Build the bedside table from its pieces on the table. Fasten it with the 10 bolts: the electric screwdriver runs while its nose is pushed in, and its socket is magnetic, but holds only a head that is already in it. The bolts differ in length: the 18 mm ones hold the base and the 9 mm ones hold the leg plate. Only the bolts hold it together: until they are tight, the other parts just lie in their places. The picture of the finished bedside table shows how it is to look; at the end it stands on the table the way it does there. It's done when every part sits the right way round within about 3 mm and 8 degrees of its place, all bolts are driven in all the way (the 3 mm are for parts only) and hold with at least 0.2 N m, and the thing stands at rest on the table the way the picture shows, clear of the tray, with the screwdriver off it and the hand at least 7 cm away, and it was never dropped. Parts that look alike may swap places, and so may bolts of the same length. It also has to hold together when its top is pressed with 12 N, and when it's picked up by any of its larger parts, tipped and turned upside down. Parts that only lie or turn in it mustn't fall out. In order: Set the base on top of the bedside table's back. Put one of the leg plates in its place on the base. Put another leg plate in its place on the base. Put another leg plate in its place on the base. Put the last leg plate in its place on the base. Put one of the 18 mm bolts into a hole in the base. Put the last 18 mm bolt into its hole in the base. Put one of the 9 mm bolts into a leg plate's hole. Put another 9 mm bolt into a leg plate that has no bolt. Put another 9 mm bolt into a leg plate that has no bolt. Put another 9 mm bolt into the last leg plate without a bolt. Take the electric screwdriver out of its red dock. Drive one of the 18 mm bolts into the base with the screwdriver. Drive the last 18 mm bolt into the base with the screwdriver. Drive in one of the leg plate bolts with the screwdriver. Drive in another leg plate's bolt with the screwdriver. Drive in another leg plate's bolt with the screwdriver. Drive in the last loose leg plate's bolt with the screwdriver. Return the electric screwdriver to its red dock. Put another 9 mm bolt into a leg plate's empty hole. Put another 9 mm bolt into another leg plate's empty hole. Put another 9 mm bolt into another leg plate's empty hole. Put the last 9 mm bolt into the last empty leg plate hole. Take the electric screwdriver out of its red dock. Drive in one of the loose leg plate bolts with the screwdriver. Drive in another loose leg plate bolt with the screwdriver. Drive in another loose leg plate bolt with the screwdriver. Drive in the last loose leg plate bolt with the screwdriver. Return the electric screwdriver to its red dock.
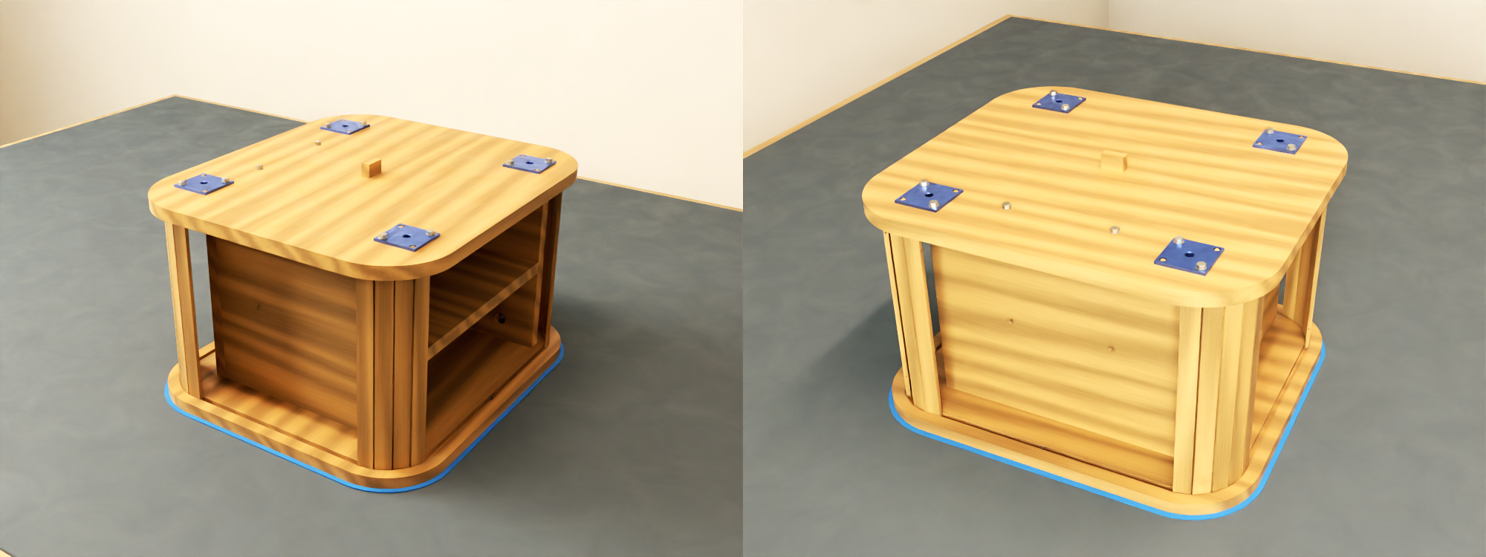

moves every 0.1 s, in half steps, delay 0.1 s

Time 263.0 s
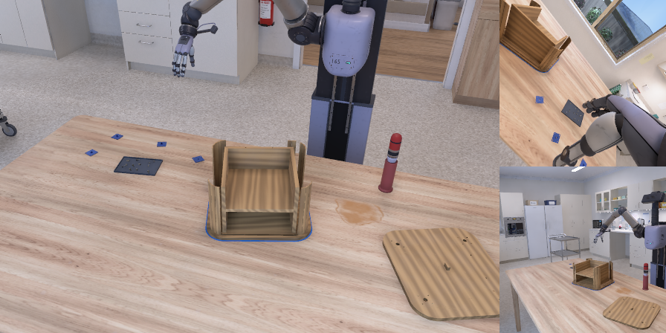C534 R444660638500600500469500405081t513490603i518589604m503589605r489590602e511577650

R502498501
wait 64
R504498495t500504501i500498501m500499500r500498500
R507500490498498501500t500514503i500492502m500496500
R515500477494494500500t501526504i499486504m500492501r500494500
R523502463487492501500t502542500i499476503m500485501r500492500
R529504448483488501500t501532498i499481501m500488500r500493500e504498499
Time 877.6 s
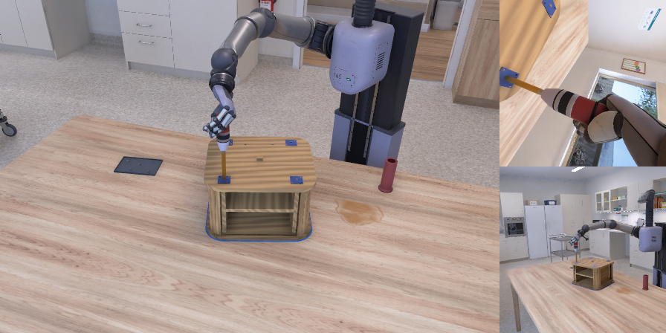C534 R475644497442563449567501426000t515543600i517547606m504536600r489540602e509608605

R503492497
R504486499
R504480501
R504474501
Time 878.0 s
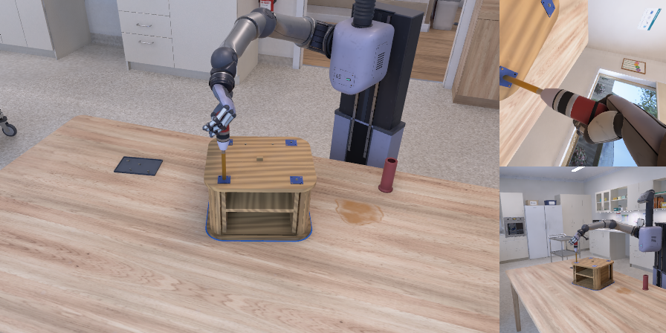C534 R475643496442564449567501426000t515543600i517547606m504536600r489540602e509608605

R507474498
R512478493
R516486486
R517492484
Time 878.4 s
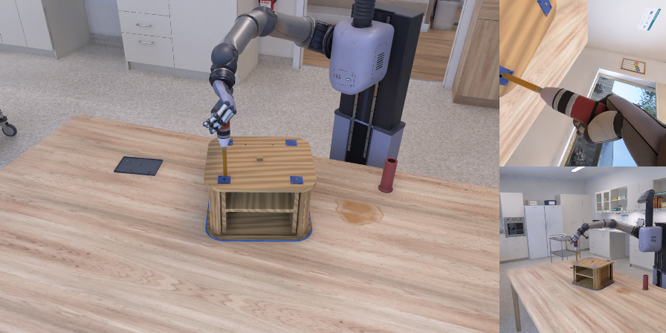C534 R476640496442563449567501426000t516543600i517547606m504536600r489540602e510607604

R516496486
R513496491
hold
hold
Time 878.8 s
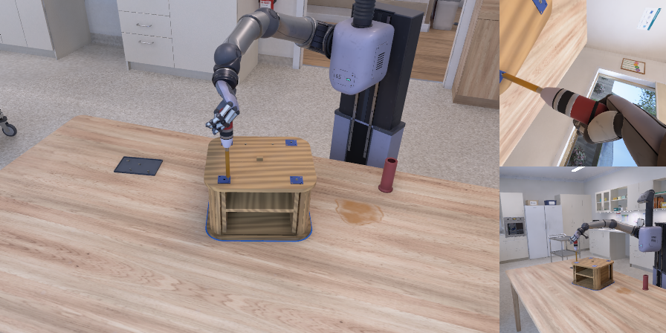C534 R478640493442563449567501426000t516543600i517547606m504536600r489540602e512607602

hold
hold
hold
hold
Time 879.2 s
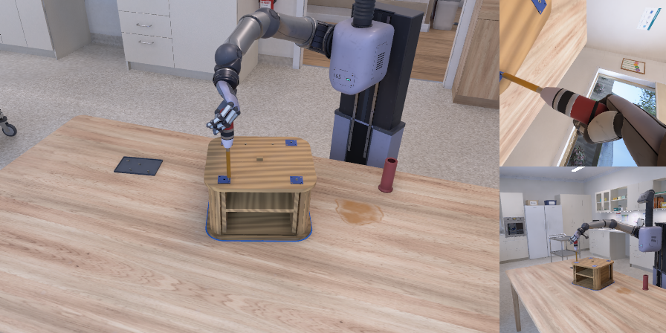C534 R478640493442563449567501426000t516543600i517547606m504536600r489540602e512607602

hold
hold
Rt507523485
hold
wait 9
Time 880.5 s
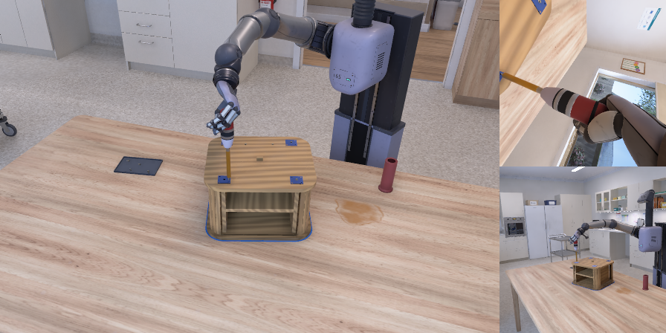C534 R478640493442563449567501426000t515543600i517547606m504536600r489540602e512607602

hold
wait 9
R504498501t507523484
R504498501499500502500
R504500501
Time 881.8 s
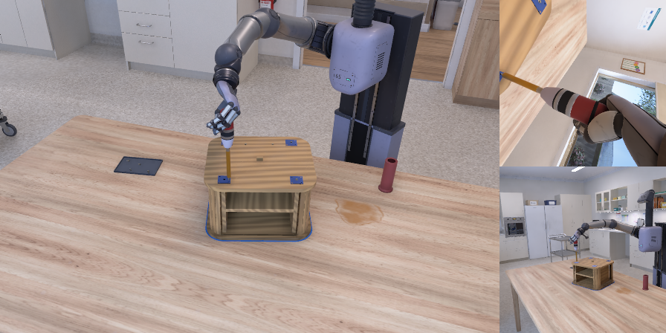C534 R478640493442563449567501426000t515543600i517547606m504536600r489540602e512607602

R504500501
R504500501
R504502501
R504502501
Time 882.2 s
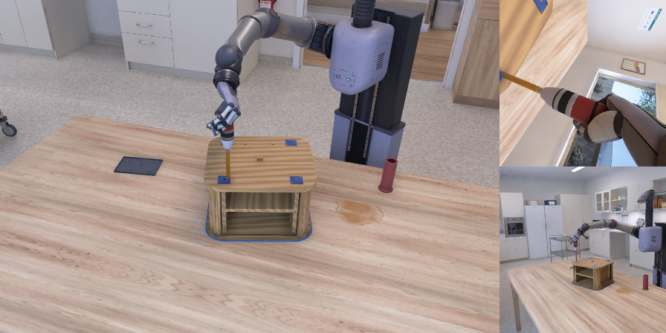C534 R478640493441562448567502426000t515543600i517547606m504536600r489540602e512607602

R503504503
R501502502
R501504502
hold
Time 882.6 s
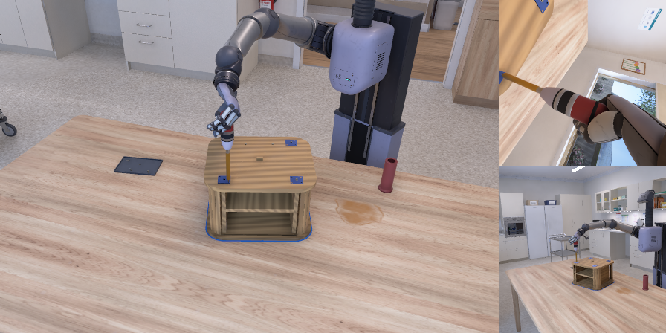C534 R478641493441562448567501426000t515543600i517547606m504536600r489540602e512608602

R502504501500500500500
hold
hold
R502502499
hold
Rt508523485
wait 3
